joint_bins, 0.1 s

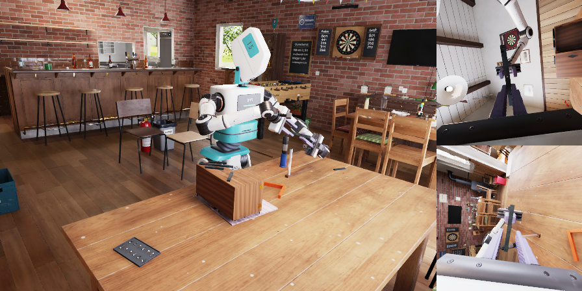R joints 73 44 -58 90 -58 69 40, 506 -49 1087, 0 86 -50, 0 -50 -86, 36. L joints 50 26 -63 60 3 72 -26, 537 9 1054, 0 -87 50, 0 -50 -87, 13. Torso joints 352. Base. Camera 1383 -1339 1457, -71 64 -30, 66 75 4

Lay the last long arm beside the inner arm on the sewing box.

127 126 127 129 126 125 129 71 128 128 128 128 128 128 128 12 128 128 128 128
